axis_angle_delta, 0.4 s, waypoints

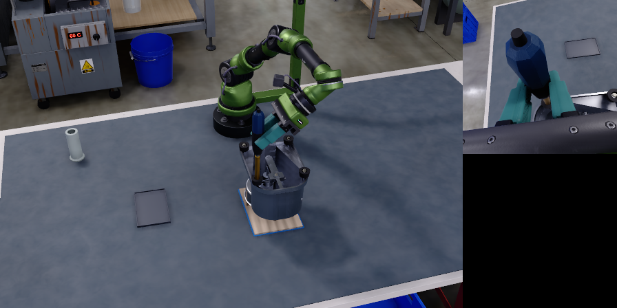R 525 -80 333, 0 -78 -63, -100 -1 0, 28. Camera 1641 -423 1209, -76 19 -62, 25 97 -2

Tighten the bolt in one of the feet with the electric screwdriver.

position: 0.0 0.0 -0.6; rotation: 0.94 -0.20 -0.27 0.5; gripper: 0.0
